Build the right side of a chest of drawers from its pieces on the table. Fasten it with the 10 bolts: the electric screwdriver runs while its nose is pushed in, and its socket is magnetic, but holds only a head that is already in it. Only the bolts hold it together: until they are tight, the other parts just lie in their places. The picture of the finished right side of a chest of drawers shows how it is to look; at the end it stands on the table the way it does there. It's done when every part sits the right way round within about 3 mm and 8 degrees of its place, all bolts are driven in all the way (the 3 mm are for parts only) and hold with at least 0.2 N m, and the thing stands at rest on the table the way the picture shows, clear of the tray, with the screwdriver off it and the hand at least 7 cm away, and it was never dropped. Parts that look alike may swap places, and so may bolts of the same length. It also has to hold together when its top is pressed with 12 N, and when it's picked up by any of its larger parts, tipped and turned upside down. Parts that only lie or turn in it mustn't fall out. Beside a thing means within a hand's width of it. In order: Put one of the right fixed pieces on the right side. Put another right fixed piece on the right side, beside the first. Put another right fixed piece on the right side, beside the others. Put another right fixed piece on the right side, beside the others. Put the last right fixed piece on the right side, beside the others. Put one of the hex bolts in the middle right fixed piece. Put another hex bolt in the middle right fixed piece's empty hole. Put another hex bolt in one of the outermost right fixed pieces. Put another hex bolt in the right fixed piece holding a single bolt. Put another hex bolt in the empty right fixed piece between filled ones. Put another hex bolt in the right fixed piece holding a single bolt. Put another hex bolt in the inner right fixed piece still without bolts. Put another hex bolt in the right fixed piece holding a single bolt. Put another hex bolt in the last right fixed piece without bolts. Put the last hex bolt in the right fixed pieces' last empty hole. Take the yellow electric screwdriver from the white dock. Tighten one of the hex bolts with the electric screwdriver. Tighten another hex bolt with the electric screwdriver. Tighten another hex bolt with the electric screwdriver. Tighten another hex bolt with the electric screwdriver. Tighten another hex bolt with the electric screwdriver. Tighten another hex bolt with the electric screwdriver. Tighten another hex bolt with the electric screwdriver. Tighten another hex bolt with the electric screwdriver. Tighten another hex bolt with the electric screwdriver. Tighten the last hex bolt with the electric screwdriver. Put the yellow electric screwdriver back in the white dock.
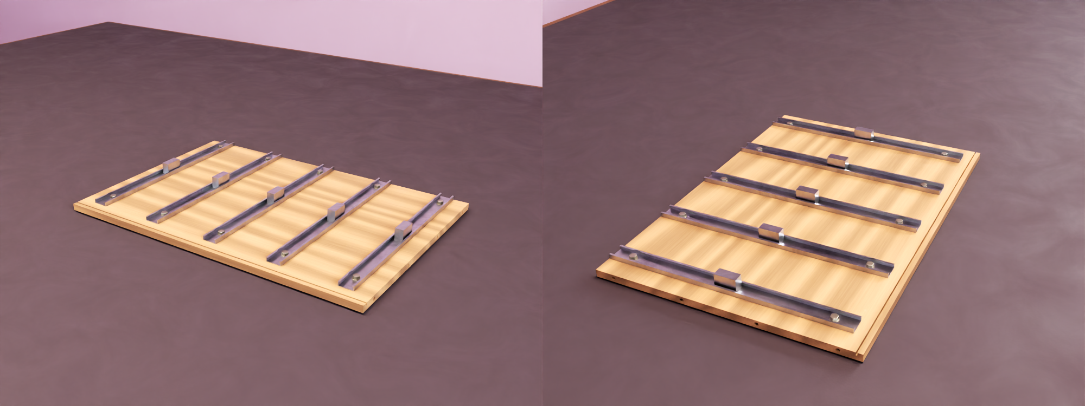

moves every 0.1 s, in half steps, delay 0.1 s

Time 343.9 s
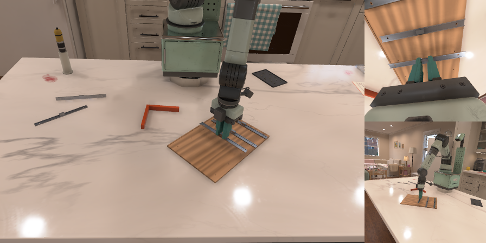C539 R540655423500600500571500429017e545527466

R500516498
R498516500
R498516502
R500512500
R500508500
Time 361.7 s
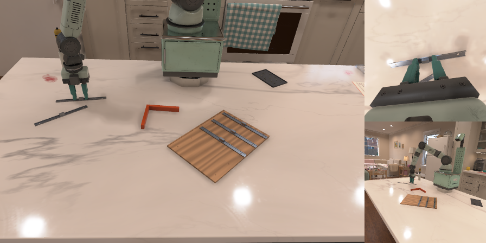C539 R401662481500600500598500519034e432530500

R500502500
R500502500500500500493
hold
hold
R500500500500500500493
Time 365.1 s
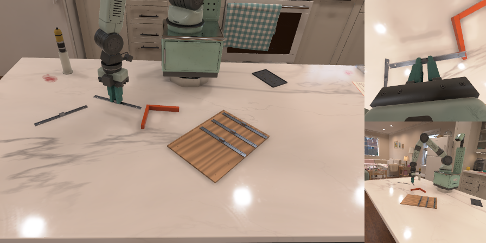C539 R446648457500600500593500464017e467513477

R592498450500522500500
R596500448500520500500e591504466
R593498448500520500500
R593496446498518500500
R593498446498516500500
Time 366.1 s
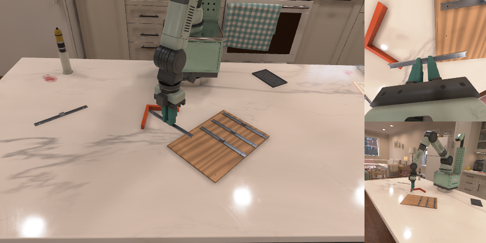C539 R497648428500600500575500434017e514517462

R593512448498506500500
R588512449498504500500
R574514456
R564516466500502500500
R548514475
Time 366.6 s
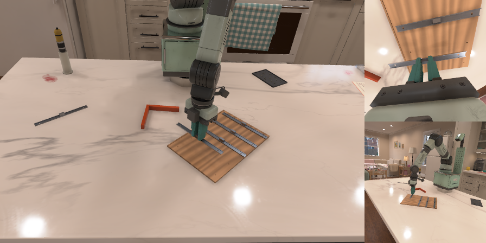C539 R520651415500600500571500430017e533526461

R528510485
R513506495
R505502497
hold
hold
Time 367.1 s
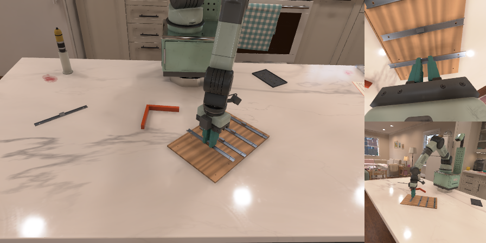C539 R528654411500600500571500429017e538531460

hold
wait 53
R500502500
R502506500
R502512500502500498500
R502516500
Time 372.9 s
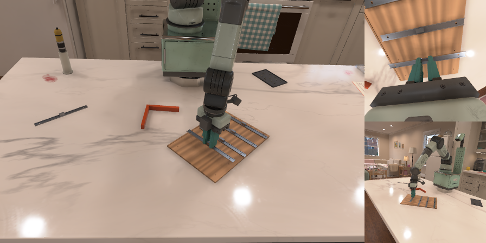C539 R528655411500600500571500429017e537531460

R500520500
R500520498500500498500
R500516500
R500512500
R500508500
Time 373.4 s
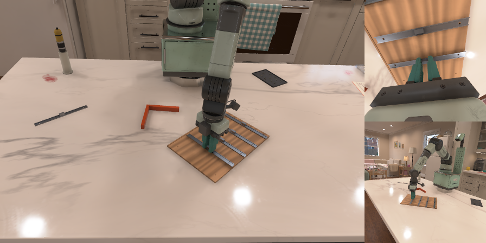C539 R528660411501600501571500429017e536535458

R500506500
hold
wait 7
R502500502
R502500502500502500500
hold
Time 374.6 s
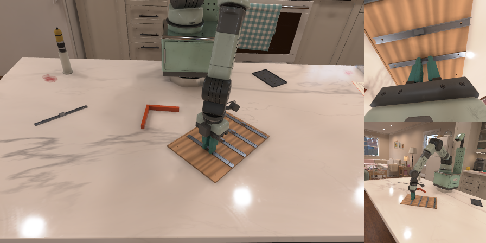C539 R528660411501600501571500429017e536536458

hold
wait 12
R500500500502500500514
R500500500502500500513
hold
hold
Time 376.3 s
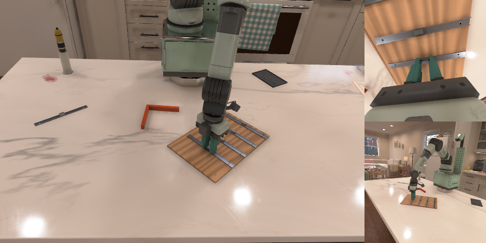C539 R528660411501600502570500429029e537536458

hold
R500496500
R500490502
R495480503e504484509
R487470503500500500504
R474466507498498500500
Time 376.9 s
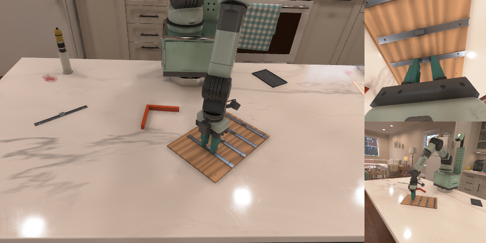C539 R528658411501600502570500429030e537534458

R456464513
R439468520500498500500
R417474524500496500500
R403482527500492500500
R399486526500490500500
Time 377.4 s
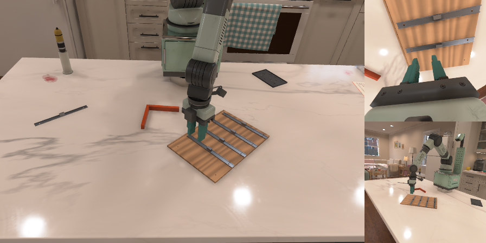C539 R517650415501600501571500430034e528524460

R398490528500488500500
R400494530500486502500
R399498532502484502500
R400496530500482500500
R400496528500480500500
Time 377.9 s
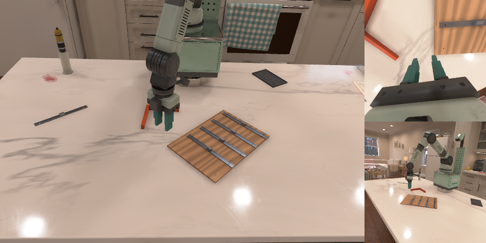C539 R487647424500600501580500440034e508519461

R399494526500476500500
R405494527500474500500
R404496531500472500500
R403500533500468500500
R401502533500466500500e428504522
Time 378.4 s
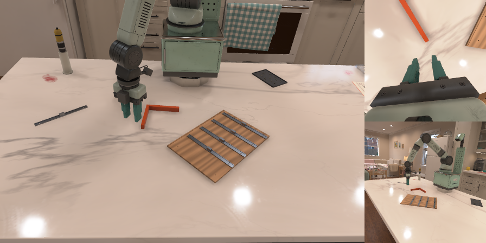C539 R460646432501600501591500460034e486517465

R401504535498464500500
R399504536498462500500
R399506534500460502500
R399508532500458502500
R397510534500454500500
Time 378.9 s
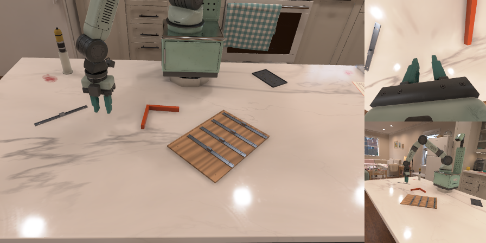C539 R433647442500600500600500494034e465520472

R395510533500452500500
R399514532500450500500
R397516532500448502500
R406516528498450502500
R422516523498456500500
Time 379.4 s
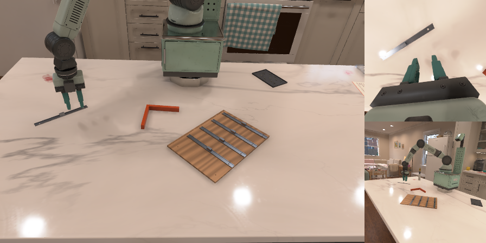C539 R405650451500600500592500539034e444528484

R439514518500466500500
R461512510500478502500
R479508504500488502500
hold
R496500499
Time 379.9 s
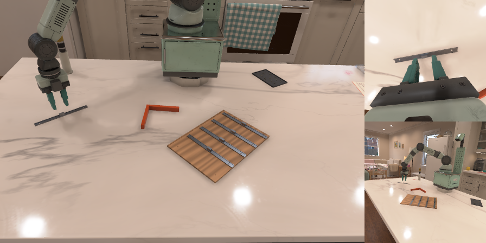C539 R391654455500600500578500563034e435536490

R500500500500500500500
R500500500
hold
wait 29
R500502500
R500506498
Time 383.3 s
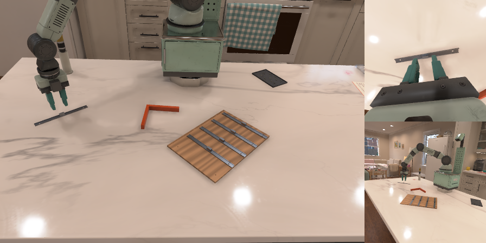C539 R390654455500600500578500563034e435536490

R500510498
R502518498
R502524498
R501526496
R501524496
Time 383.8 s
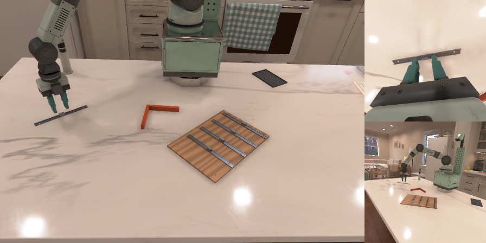C539 R391658455500600500578500563034e434539489

R502520498
R500514498
R500510500
hold
hold
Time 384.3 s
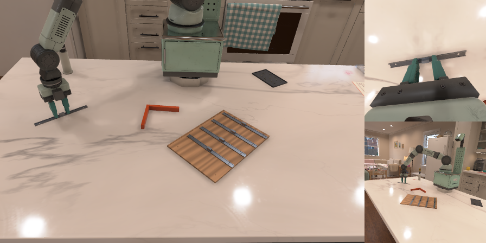C539 R391662454500600500578500563034e433543488

R500500500500500500493
hold
hold
hold
R500500500500500500493
hold
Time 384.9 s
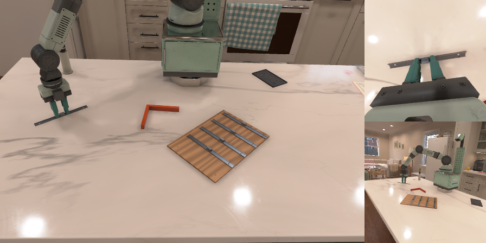C539 R391663454500600500578500563027e433543488

R500500500500500500493
hold
hold
R500500500500500500493
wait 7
R500498500
R500492500
R500482500
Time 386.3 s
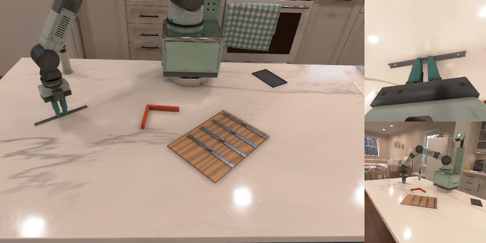C539 R391662454500600500578500563017e433543488

R502472498500502500500
R511464496500508500500
R529460488500518500500
R547462481500528500500e540456476
R564466475500540500500
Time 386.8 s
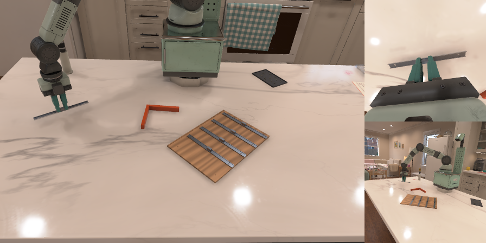C539 R394655453499600500582501558017e437536488

R579472465500548498500
R589480457500552498500
R591488454500552500500
R586492459500550500500
R588492461500548498500
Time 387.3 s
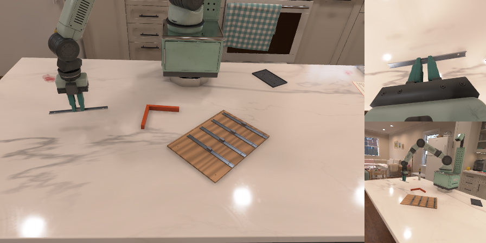C539 R415648443500600499598501517017e453525477

R592492460500544498500
R592494460502540500500
R594496460500540500500
R598500461500538500500
R596500461500534500500
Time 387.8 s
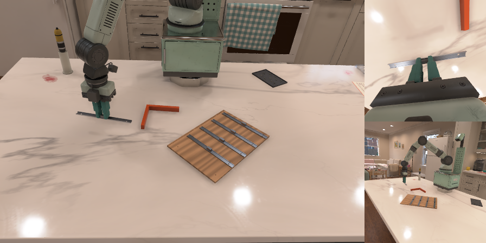C539 R440646432500600500597500476017e472521467

R596500463500532500500
R599500463500530500500
R599502463500528500500
R598504461500526500500
R590506459500522500500e579516484
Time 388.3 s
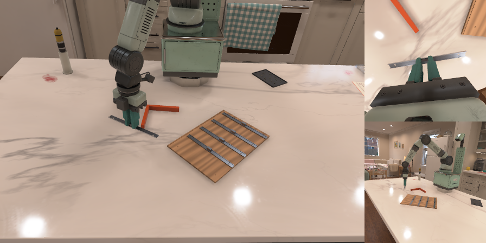C539 R466647421500600500586500448017e493521460

R588510461500518498500
R590512461500518500500
R593514464498516500500
R598512463498512500500
R596514463500508500500
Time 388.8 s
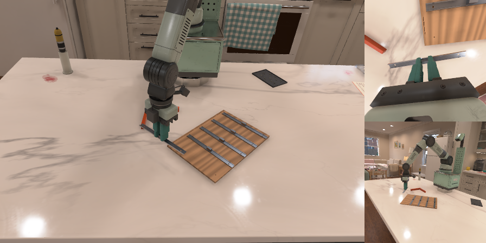C539 R491649410500600500575500434017e513527456

R596516463500506500500
R578518469500504500500
R564516475500504500500
R544514483
R524510491
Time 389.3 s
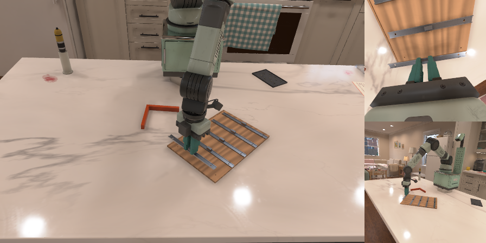C539 R514654401500600500571500429017e528535455

R511504494
hold
R500500500
hold
hold
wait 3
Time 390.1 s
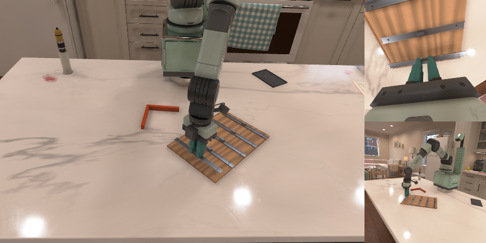C539 R517655400500600500570500429017e530537455

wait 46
R498504498
R498508498500500498500
R498512498502500498500
R500514498
R498518500
R498516500500500498500
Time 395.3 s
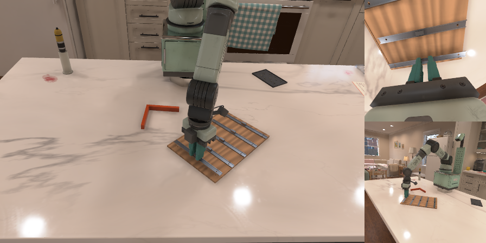C539 R517657399500600501570500429017e529540454

R500512498
R500508498
hold
R500502502
hold
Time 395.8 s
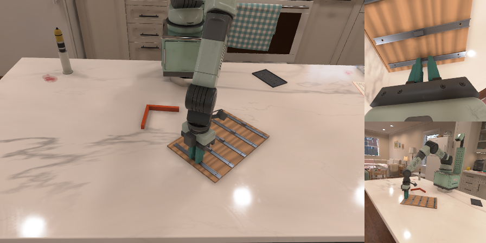C539 R517660399501600501570500429017e528542453

hold
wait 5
R498500500
hold
hold
hold
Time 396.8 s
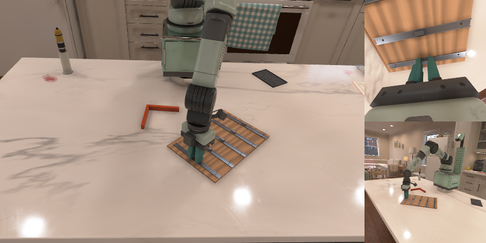C539 R517660399501600501570500429017e528542453

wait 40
R500500498500500500515
R500500498500500500513
hold
hold
hold
R500496500
R500490500
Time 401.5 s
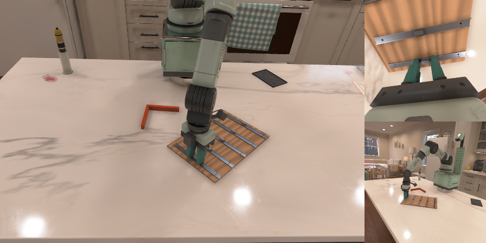C539 R517660399501600501570500429030e528542453

R502482502
R507472507
R507474507e498476508
R503488505e473482501
Re454488495
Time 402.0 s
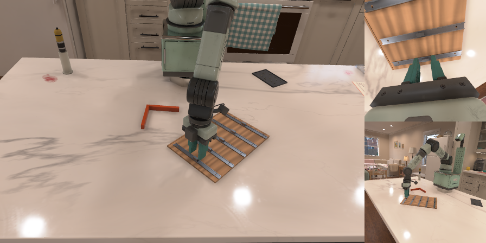C539 R518655400501600501571500429030e528537454

Re448490493
Re448494493
Re448496493
Re448498495
Re450502496
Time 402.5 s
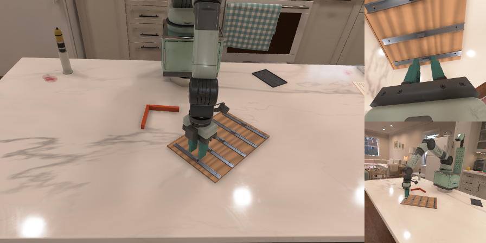C539 R518655400501600501571500429030e515535453

Re448504495
Re448508495
Re449510498
R500500500502500500493e447514497
R510490510e467498503
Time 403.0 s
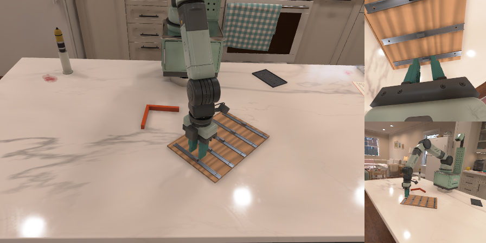C539 R518655400501600501570500429030e501536452

R525478530500498500500
R541474547498496500493
R553480562498494502493
R560486574498494502493
R561492580498494502500e552456523
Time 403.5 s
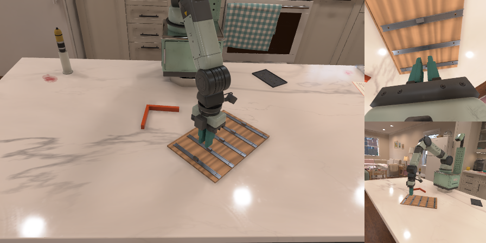C539 R526651410501600501572500431016e502529455

R565492581496494501500
R563492578495496503500
R565492581495496503500
R567492579495494503500
R565492581493494505500
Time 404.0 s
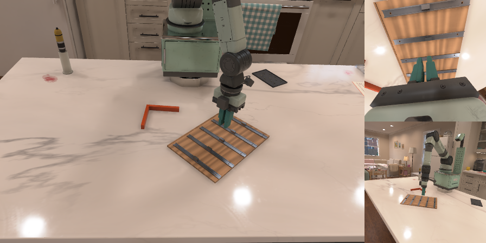C539 R543648431499600496576499434012e521517463

R555490579491494504500
R559492582491494504500
R563494580491494506500
R565498581491494506500
R561500578489494506500
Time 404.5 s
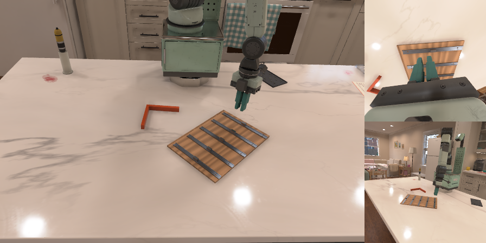C539 R561646453495599488579497439012e550511482

R561502578488494508500
R561500580488494510500
R561502582486494509500e569514620
R563504580484494509500
R565506581484494509500
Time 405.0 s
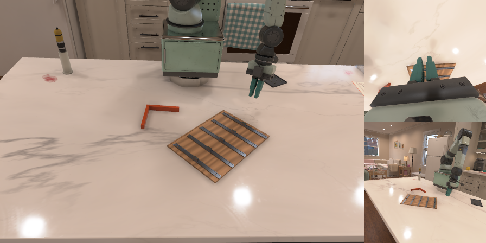C539 R577647475489597477583496444012e574512512

R566504585484494509500
R563504580483496511500
R561506578481496512500
R561506578481494512500
R560506578481494512500
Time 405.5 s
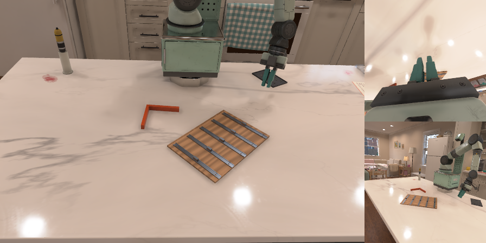C539 R595648496481590461586496448012e584520543

R560508576481496512500
R560512578479496512500e514556560
R561516580479494514500e521564539
R564520577479494514500e525574517
R563522572479496514500e525584515
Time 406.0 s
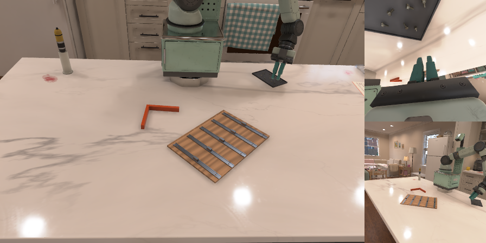C539 R612650518472578444588498453012e588534560

R555520562481498512500e522586513
R539518549486498509500e518572504
R524512532491498506500
R513506515495498503500
hold
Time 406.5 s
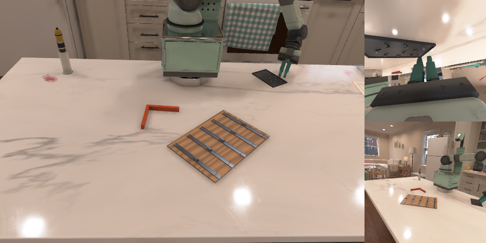C539 R624655533466565432590500455012e593554563

hold
hold
R500500500
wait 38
R500502500
R500504498
R498508498498498500500
